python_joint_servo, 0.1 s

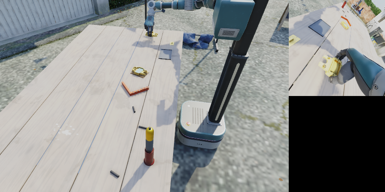R joints 55 54 -54 56 107 -85 -94, 550 -366 825, 0 0 -100, 5 100 0, 64, tips 16 4 124, 24 83 125, 6 83 125, -10 43 56, -22 42 51. Torso joints 677. Base. Camera 305 1181 1538, 14 -71 -69, -98 -19 -1
arm.servo_j([0.955, 0.936, -0.941, 0.969, 1.866, -1.488, -1.642])
arm.gripper.move(0.064)
arm.move_thumb(0.016, 0.004, 0.124)
arm.move_index(0.024, 0.083, 0.125)
arm.move_middle(0.006, 0.083, 0.125)
arm.move_ring(-0.010, 0.043, 0.056)
arm.move_little(-0.022, 0.042, 0.051)
torso.move(0.677)
base.move(0.000, 0.000, 0.000)

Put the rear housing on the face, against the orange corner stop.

arm.gripper.move(0.049)
arm.move_thumb(0.015, 0.020, 0.124)
arm.move_index(0.023, 0.076, 0.125)
arm.move_middle(0.006, 0.075, 0.124)
arm.move_little(-0.021, 0.041, 0.051)
